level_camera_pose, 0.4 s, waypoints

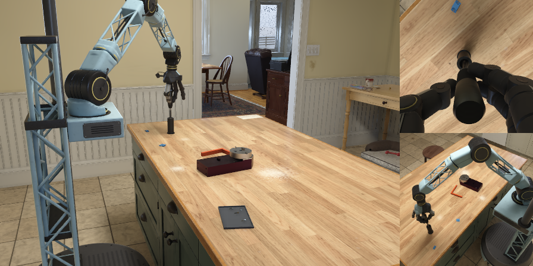R -166 394 2179, -2 100 5, 40 -4 92, 20, tips 0 -23 175, 30 11 177, 0 20 178, -30 98 174. Camera 1362, 0 26 96, 100 0 0
R459599795498600505540496592020t500500500i500500500m500500500r500500500

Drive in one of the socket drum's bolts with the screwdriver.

R459588795498600505540497592005t500518493i500485493m500483494r500497502
